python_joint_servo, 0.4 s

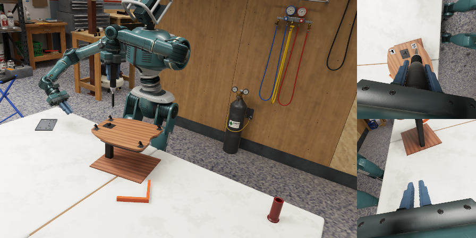R joints 48 53 -67 80 -56 65 -90, 460 -201 147, -6 80 -60, 100 5 -3, 12. L joints 103 30 -85 101 -76 99 -36, 429 92 405, 0 0 -100, -95 32 0, 35. Torso joints 476. Base. Camera 1405 1003 808, -80 -44 -41, -52 85 10
right.servo_j([0.834, 0.932, -1.170, 1.390, -0.975, 1.129, -1.562])
right.gripper.move(0.012)
left.servo_j([1.806, 0.524, -1.475, 1.758, -1.328, 1.736, -0.627])
left.gripper.move(0.035)
torso.move(0.476)
base.move(0.000, 0.000, 0.000)

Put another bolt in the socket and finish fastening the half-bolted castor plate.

right.servo_j([0.937, 1.009, -1.308, 1.428, -1.331, 1.129, -1.356])
left.servo_j([1.804, 0.847, -1.452, 1.938, -1.313, 1.786, -0.583])
left.gripper.move(0.020)
